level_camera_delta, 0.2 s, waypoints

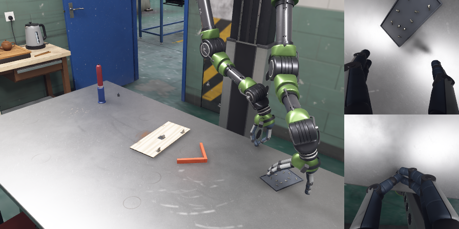R 412 805 1281, -17 98 -11, -91 -12 40, 0, tips 0 -4 144, 12 4 146, -12 3 145. L 441 757 942, -24 93 27, 88 32 -34, 126, tips 0 76 146, 12 -74 147, -12 -74 146. Base. Camera 836, 1 46 89, 100 -2 0

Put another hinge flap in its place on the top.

R500498500499500499500t500505497i500494497m500496498 L500500500500501501500i500500500m500500500
